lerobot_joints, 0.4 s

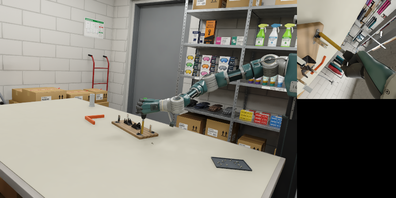R joints 37 62 -51 66 -16 -60 15, 541 -696 150, -19 -98 -12, 98 -17 -11, 0, tips 35 64 103, 20 38 67, 5 36 67, -9 33 63, -22 32 60. Torso joints 701. Base. Camera 1483 64 420, -79 -58 -18, -60 79 9
{"j1.pos": 36.7, "j2.pos": 61.9, "j3.pos": -51.1, "j4.pos": 65.5, "j5.pos": -16.3, "j6.pos": -60.3, "j7.pos": 14.8, "grip.pos": 0, "thumb_x.pos": 34.9, "thumb_y.pos": 64.1, "thumb_z.pos": 102.5, "index_x.pos": 20.1, "index_y.pos": 38.0, "index_z.pos": 67.2, "middle_x.pos": 5.4, "middle_y.pos": 36.5, "middle_z.pos": 67.3, "ring_x.pos": -9.2, "ring_y.pos": 33.0, "ring_z.pos": 62.6, "little_x.pos": -21.9, "little_y.pos": 31.6, "little_z.pos": 59.8, "t1.pos": 700.8, "forward.pos": 0.0, "left.pos": 0.0, "turn_left.pos": 0.0}

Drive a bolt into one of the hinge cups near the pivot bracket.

{"j1.pos": 36.7, "j2.pos": 61.9, "j3.pos": -51.1, "j4.pos": 65.6, "j5.pos": -16.2, "j6.pos": -60.3, "j7.pos": 14.8, "grip.pos": 0, "thumb_x.pos": 34.4, "thumb_y.pos": 65.4, "thumb_z.pos": 101.7, "index_x.pos": 20.7, "index_y.pos": 47.0, "index_z.pos": 56.2, "middle_x.pos": 5.8, "middle_y.pos": 44.5, "middle_z.pos": 60.3, "ring_x.pos": -10.4, "ring_y.pos": 44.0, "ring_z.pos": 54.6, "little_x.pos": -21.9, "little_y.pos": 40.4, "little_z.pos": 48.6, "t1.pos": 700.8, "forward.pos": 0.0, "left.pos": 0.0, "turn_left.pos": 0.0}
